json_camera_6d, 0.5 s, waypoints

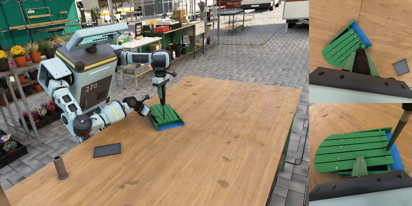R 8 77 1468, 76 39 53, 41 34 -84, 0. L 46 -46 1340, 9 91 41, -58 38 -72, 31. Base. Camera 1484, -9 -91 -41
{"right": {"position": [0.008, 0.077, 1.468], "rotation": [0.508, -0.855, -0.100, 0.411, 0.343, -0.844], "gripper": 0.000}, "left": {"position": [0.046, -0.046, 1.340], "rotation": [0.810, 0.172, -0.561, -0.579, 0.383, -0.719], "gripper": 0.031}, "base": [0.000, 0.000, 0.000]}

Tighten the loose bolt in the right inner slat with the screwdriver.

{"right": {"position": [0.008, 0.080, 1.469], "rotation": [0.515, -0.852, -0.092, 0.415, 0.342, -0.843], "gripper": 0.000}, "left": {"position": [0.054, -0.048, 1.341], "rotation": [0.810, 0.173, -0.560, -0.579, 0.384, -0.719], "gripper": 0.000}, "base": [0.000, 0.000, 0.000]}
